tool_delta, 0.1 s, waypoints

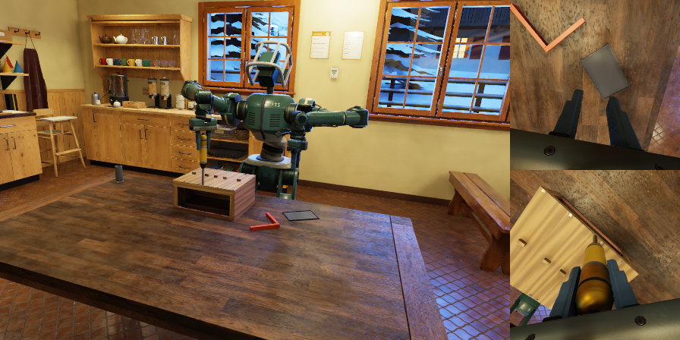R -209 290 1371, 0 100 -1, -82 0 -58, 31. L 194 361 1395, 0 100 0, 48 0 88, 30. Base. Camera 1369, 1 27 96, 100 -5 0

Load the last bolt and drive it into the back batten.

R500500498500500500469 L501500500500501500500 B500500500
